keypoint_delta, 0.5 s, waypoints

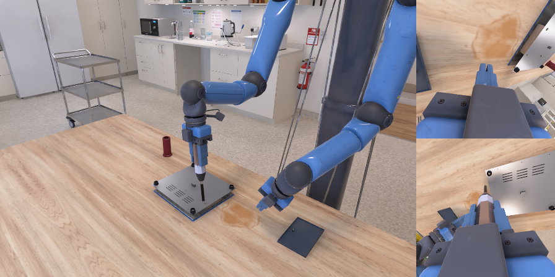R -29 465 792, 8 99 -10, -62 13 77, 33. L 184 629 763, -31 84 43, -70 -51 49, 2. Base. Camera 694, 0 44 90, 100 0 0

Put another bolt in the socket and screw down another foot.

R534496560524480469540496451 L479510501481485505483475531 B500500500
